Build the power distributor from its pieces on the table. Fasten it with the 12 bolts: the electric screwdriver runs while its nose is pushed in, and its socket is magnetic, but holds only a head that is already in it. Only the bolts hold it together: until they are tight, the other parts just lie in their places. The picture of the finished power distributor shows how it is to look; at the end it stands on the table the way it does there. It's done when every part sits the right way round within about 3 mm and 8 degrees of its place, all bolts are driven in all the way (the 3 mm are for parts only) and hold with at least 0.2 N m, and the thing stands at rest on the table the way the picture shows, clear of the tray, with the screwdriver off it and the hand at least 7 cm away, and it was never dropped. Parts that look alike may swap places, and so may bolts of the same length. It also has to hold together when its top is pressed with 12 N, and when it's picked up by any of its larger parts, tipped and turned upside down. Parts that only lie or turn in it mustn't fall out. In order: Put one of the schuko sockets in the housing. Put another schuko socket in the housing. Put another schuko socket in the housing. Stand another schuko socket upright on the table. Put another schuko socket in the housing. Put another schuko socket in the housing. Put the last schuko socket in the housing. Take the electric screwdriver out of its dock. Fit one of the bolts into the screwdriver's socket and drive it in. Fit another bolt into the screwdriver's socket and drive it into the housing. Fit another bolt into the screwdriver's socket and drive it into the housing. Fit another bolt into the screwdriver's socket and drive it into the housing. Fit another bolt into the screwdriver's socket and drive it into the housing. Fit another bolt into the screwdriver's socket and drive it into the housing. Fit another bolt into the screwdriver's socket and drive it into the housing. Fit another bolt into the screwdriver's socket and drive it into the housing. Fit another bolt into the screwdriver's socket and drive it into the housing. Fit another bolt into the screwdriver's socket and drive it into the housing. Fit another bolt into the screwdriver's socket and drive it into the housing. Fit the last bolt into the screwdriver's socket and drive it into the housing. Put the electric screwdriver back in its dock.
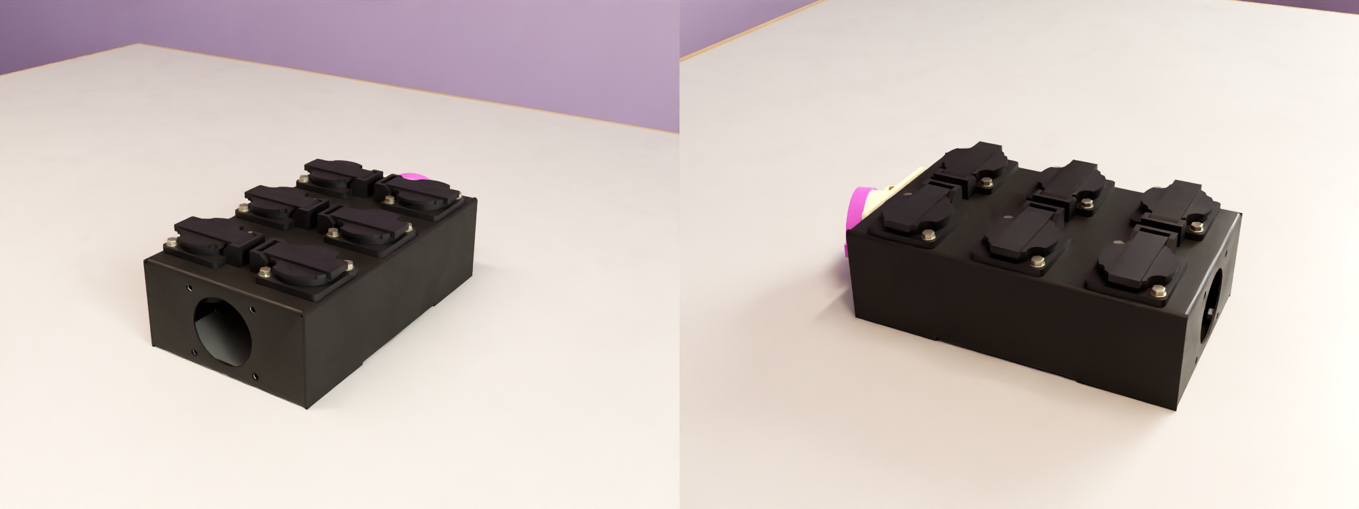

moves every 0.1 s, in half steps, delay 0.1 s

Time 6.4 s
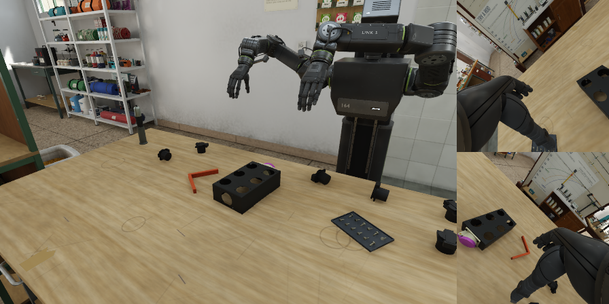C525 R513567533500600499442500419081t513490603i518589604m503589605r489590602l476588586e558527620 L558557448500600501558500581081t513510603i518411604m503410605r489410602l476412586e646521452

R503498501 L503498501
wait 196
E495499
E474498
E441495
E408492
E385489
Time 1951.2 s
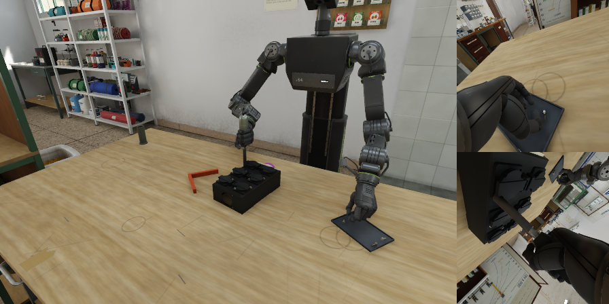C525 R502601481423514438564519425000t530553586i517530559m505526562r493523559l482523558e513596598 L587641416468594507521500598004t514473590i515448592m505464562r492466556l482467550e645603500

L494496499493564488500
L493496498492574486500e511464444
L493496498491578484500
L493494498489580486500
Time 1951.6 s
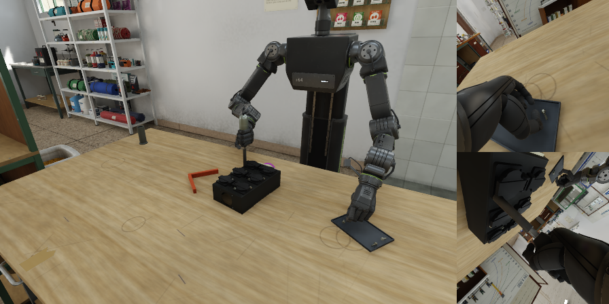C525 R502601481423514438564520425000t530553586i517530559m505526562r493523559l482523558e513596598 L586640416480597513557501582004t514473590i515448592m505464562r492466556l482467550e648597492

L493494498486580488500
L494494499484580489500
L493494500484580492500
L493494500484580492500
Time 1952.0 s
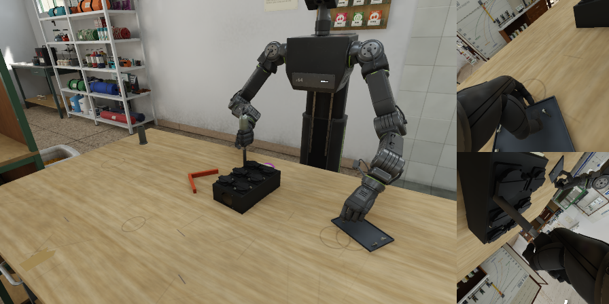C525 R502601481423514438564520425000t530553586i517530559m505526562r493523559l482523558e513596598 L585640415493599511588501547004t514473590i515448592m505464562r492466556l482467550e646591483

L493494500482580493500
L494494502482580496500
L495494504482576499500
L497494502484562499500
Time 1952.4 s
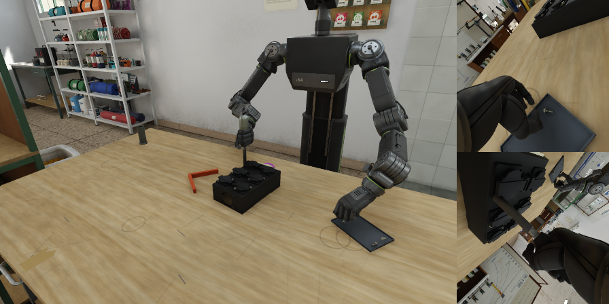C525 R502601481423514438564520425000t530553586i517530559m505526562r493523559l482523558e513596598 L584640415499600504600501508004t514473590i515448592m505464562r492466556l482467550e640584477

L497494502488546501500
L500498503493528500500
L500500503
hold
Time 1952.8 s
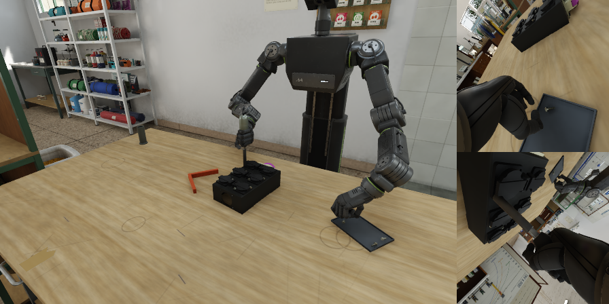C525 R502601481423514438564520425000t530553586i517530559m505526562r493523559l482523558e513596598 L583640414499600498598501482004t514473590i515448592m505464562r492466556l482467550e636580474

L501500502
Rl500512478 L502500503
hold
hold
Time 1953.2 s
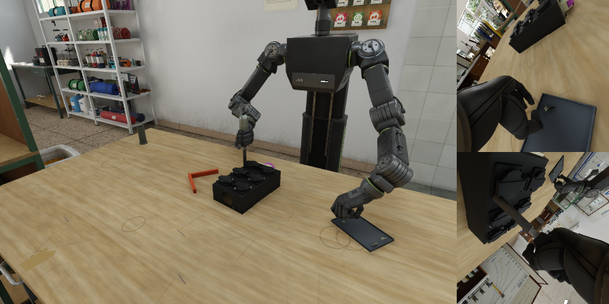C525 R502601481423514438564520425000t530553586i517530559m505526562r493523559l482523558e513596598 L583640414499600497598500481004t514473590i515448592m505464562r492466556l482467550e636579474

hold
Rm500514487
Rr498514486
Rl499511478
hold
Rl498511478
hold
hold
hold
hold
hold
hold
hold
Rm499514487
hold
hold
hold
hold
hold
hold
hold
Rl499512478
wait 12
Rm500513487
hold
hold
hold
hold
hold
hold
L502502506
L503506508
L504508512
L504508512
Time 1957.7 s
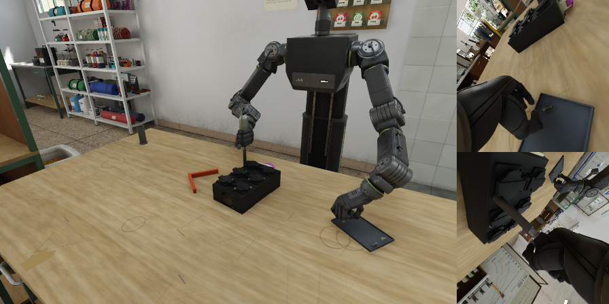C525 R502601481423514438564519425000t530553586i517530559m505526562r493523559l482523558e513596598 L584641415499600497598500481004t514473590i515448592m505464562r492466556l482467550e636580475

L503508510
L504508509
L503508510
L504508512
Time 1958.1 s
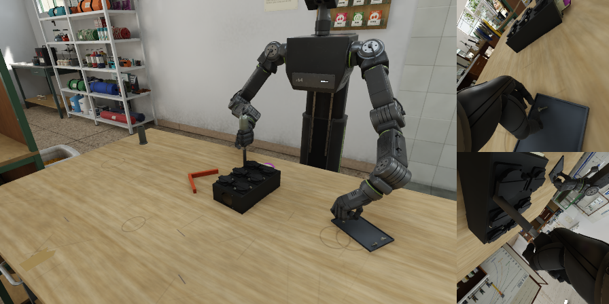C525 R502601481423514438564519425000t530553586i517530559m505526562r493523559l482523558e513596598 L584643417499600497598500481004t514473590i515448592m505464562r492466556l482467550e637582476

L503508510
L504508509
L503508508
L502508506
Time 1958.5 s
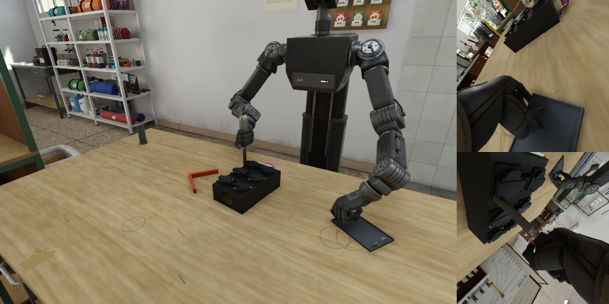C525 R502601481423514438564519425000t530553586i517530559m505526562r493523559l482523558e513596598 L585645418499600497598500481004t514473590i515448592m505464562r492466556l482467550e638583477

L501508504
L500508503
L500506503
L500506503
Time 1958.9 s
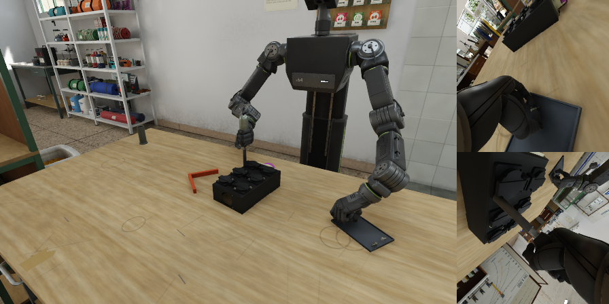C525 R502601481423514438564520425000t530553586i517530559m505526562r493523559l482523558e513596598 L584646418499600497598501481004t514473590i515448592m505464562r492466556l482467550e637583477

L501506502
L501506502
L501506504
L502498503
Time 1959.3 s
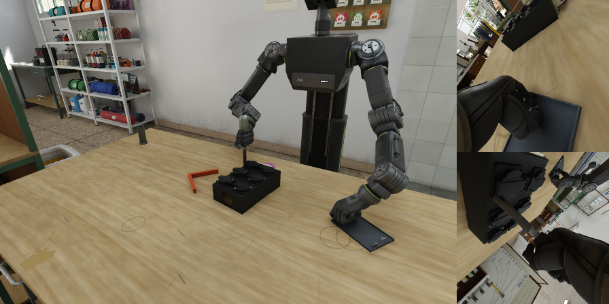C525 R502601481423513438564519425000t530553586i517530559m505526562r493523559l482523558e513596598 L584647418499600497598501481004t514473590i515449591m505464562r492466556l482467550e636582477

hold
Li499500501
hold
hold
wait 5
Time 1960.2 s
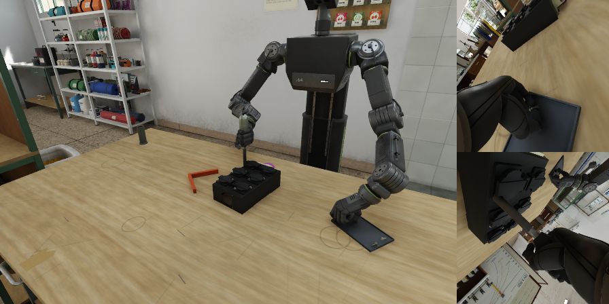C525 R502601481423514438564519425000t530553586i517530559m505526562r493523559l482523558e513596598 L584647418499600497598500481004t514473590i515449592m505464562r492466556l482467550e637583477

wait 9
Li499500501
hold
hold
Rr499514486
hold
hold
Li500501500
Lt501497499i501503499m500500499r500500499
Lt501494497i501506497m500500497r500500497l500500498
L500498503
Lm500500497l501500498
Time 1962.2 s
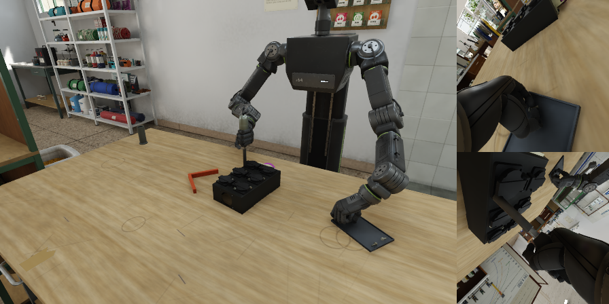C525 R502601481423514438564520425000t530553586i517530559m505526562r493523559l482523558e513596598 L585647418499600497598500481000t515468588i516454589m505464560r492466553l482467548e636583477

Lt500498500i500502500m500500497r500500498l501500498
Lr500500498
L502498503t500498500i500503500m500500497r500500498l500500498
Ri501507488 L502500503t500497499r500500498l500500498
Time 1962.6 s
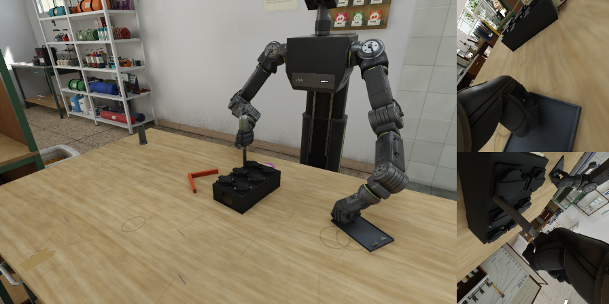C525 R502601481423514438564520425000t530553586i517530559m505526562r493523559l482523558e513596598 L584647418499600497598500481000t515467589i516454590m505464556r492467551l483467546e636583477

Rr498514485 Lt500496499i500504499m500500497r500500498
Li501504498r500500498l500500498
hold
Lm500499499r499499499l500499499
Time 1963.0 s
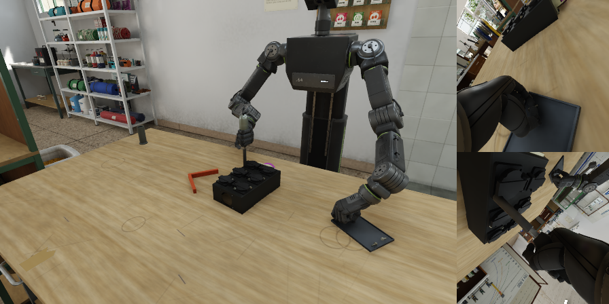C525 R502601481423513438564519425000t530553586i517530559m505526562r493523559l482523558e513596598 L585647418499600497598500481000t515467589i516455591m505464554r492467549l483467544e636583477

hold
Lt500498500i500503499
Lm500500501r500498500l500499500
Rr498515486 Lr500499500
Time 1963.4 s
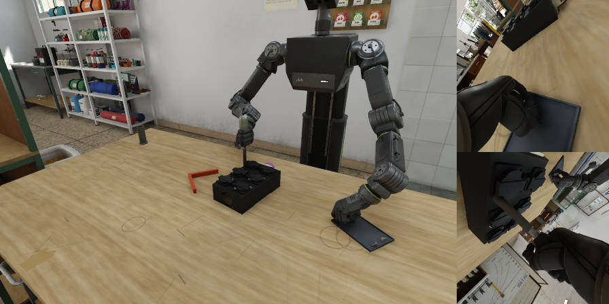C525 R502601481423513438564519425000t530553586i517530559m505526562r493523559l482523558e513596598 L584647418499600497598500481000t515467589i516455591m505463554r492465548l482466544e636583477

Ri500507488 Lm500500502l500500501
Lr500500501
hold
Le487500502
hold
Li501503498
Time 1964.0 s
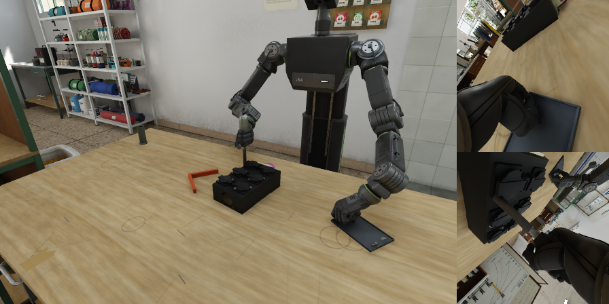C525 R502601481423513438564519425000t530553586i517530559m505526562r493523559l482523558e513596598 L585647418499600497598501481000t515467589i516455591m505463555r492465549l482466545e636583477

Rr497514486
L501500504
L501496504r500500499
L501492504
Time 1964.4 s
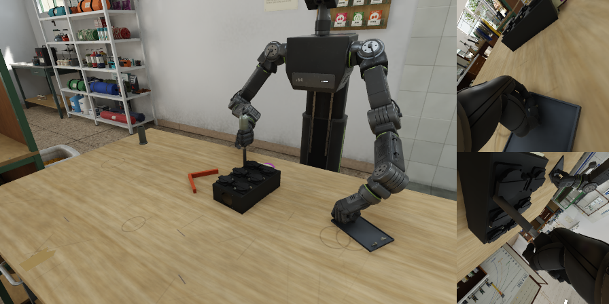C525 R502601481423514438564519425000t530553586i517530559m505526562r492523559l482523558e513596598 L584647418499600497598501481000t515467589i516455591m505463555r492465549l482466545e635583477

L501488502t501499500i500502499
L500480497
Rr499515486 L498472491r500500501
L498468487t500498499
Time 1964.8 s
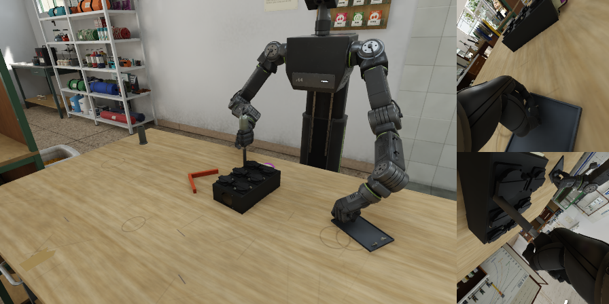C525 R502601481423514438564519425000t530553586i517530559m505526562r492523559l482523558e513596598 L584645417499600497598500481000t515467590i516455591m505463555r492465549l482466545e636583477

L498468484m500500501l500500501
L499474488
hold
hold
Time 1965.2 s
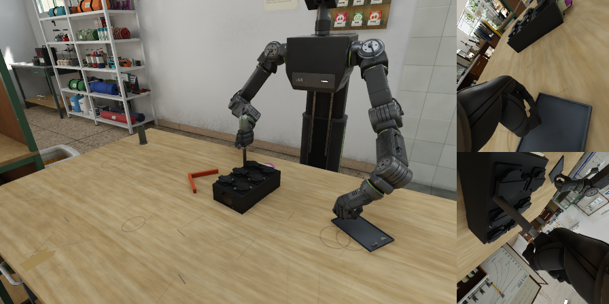C525 R502601481423514438564520425000t530553586i517530559m505526562r493523559l482523558e513596598 L584641415499600497598500481000t515467590i516455591m505463556r492465550l482466545e635580475

Lr500500501
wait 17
Rr497514486
hold
hold
hold
hold
hold
Rr499515486
hold
hold
hold
Rm499514487
hold
hold
hold
hold
hold
hold
hold
Rl499511478
hold
Rm500514487
hold
hold
hold
hold
hold
hold
hold
hold
hold
hold
hold
Rr497514486
hold
hold
hold
R501496502 L500498513496500501500
R502492503 L497498530490504503500e539536523
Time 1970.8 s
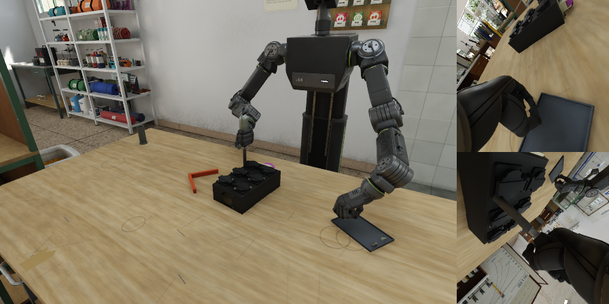C525 R502601481423514438564519425000t530553586i517530559m505526562r492523559l482523558e513596598 L584640415499600497598500481000t515467590i516455591m505463556r492465551l482466546e635581475

R502486503r499515486 L493500555481508504500
R504476505 L490502580472514506500
R507468502 L487504600466516511500
R508466501502498496500 L487504607464518512500
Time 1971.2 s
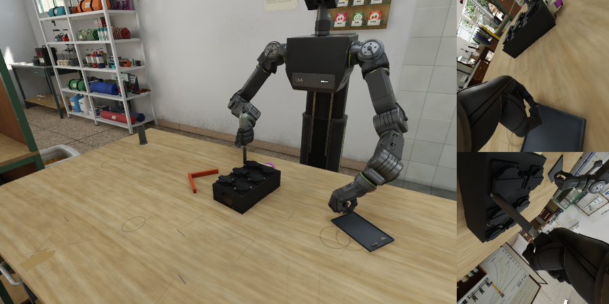C525 R502598481423513438564519425000t530553586i517530559m505526562r493523559l482523558e512595598 L582641425496598482597500475000t515467590i516455591m505463556r492465551l482466546e648592485

R516468495502496493500 L487504607462518513500
R529470489504492489500 L486502605464520515500
R547476480508486484500 L484504606462520516500
R567482473510482480500 L484504609463520517500
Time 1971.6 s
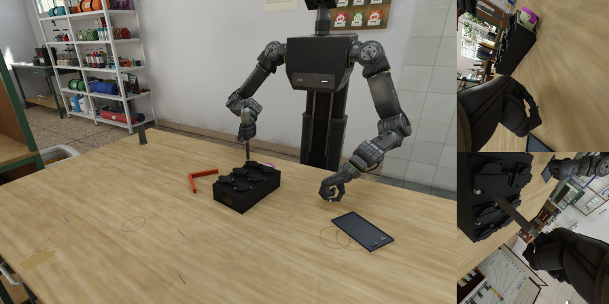C525 R506594479426518435567518428000t530553586i517530559m505526562r493523559l482523558e509593595 L579641442486591462594500465000t515467590i516455591m505463556r492465551l482466546e660600499

R579486469512478476500 L485506611463518517500
R585490467514478472500 L487506610463518517500
R587492466516476471500 L486506608464518519500
R585496464517476472500 L485506604464518519500
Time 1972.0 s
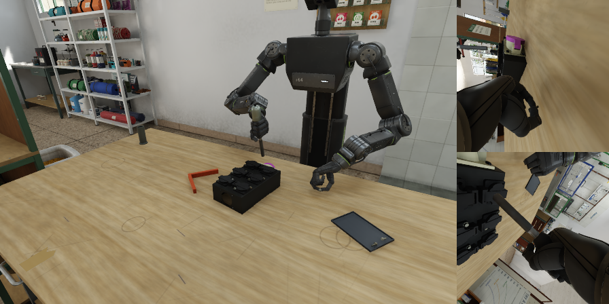C525 R520593473438533429578512438000t530553586i517530559m505526562r493523559l482523558e508590586 L576642459473579446590501456000t515467590i516455591m505463556r492465551l482466546e669604513

R585496464518474474500 L486506602466518521500
R585496464518476474500 L486504602466518521500
R583502468517476475500 L486504598467518519500
R580514470516478478500r498514486 L487504587472516519500
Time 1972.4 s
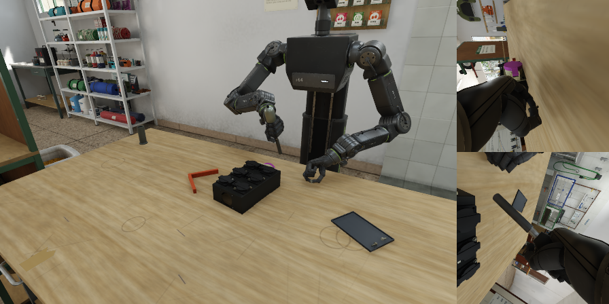C525 R537594465456550425587505452000t530553586i517530559m505526562r493523559l482523558e508587576 L573642478457561434584500445000t515467590i516455591m505463556r492465551l482466546e676604524

R571532475516480481500 L492510566478512514500
R562546476514482482500m500513487 L497518542
R552558479514484485500 L499522523
R546566481512486486500 L501518512498502501500
